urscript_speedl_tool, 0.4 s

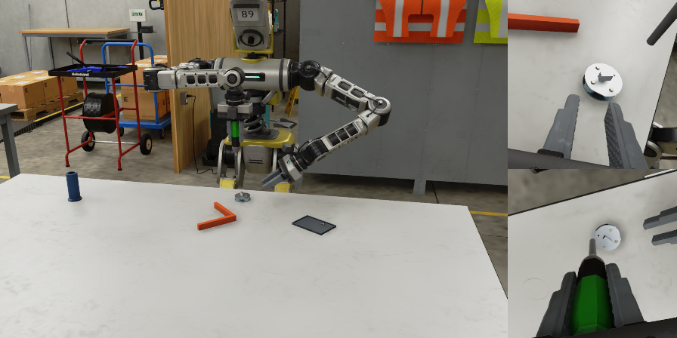R -66 479 1696, 0 100 -1, 97 0 -23, 27. L 37 634 1655, -83 56 -4, -13 -12 98, 26. Base. Camera 697, 0 33 94, 100 1 0

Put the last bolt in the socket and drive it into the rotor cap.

speedl(in_tool([0.019, -0.025, -0.018, 0.00, 0.00, 0.00]), a=5) # right
rq_move(255) # right
speedl(in_tool([-0.037, -0.112, -0.063, 0.09, -0.43, -1.03]), a=5) # left
rq_move(233) # left
set_base([0.000, 0.000, 0.000])
